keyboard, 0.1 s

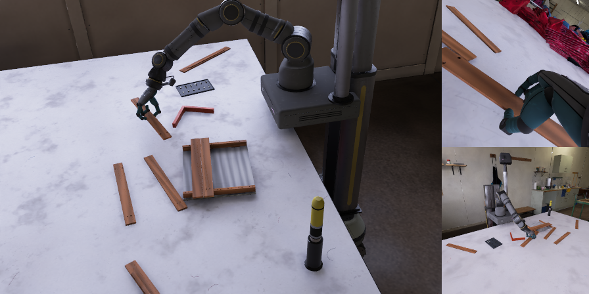R -328 986 1537, 13 96 -23, -86 -1 -51, 17, tips 14 18 91, 14 58 92, 6 38 53. Base. Camera 1802, -4 59 80, 100 6 0

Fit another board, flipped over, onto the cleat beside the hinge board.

> x15
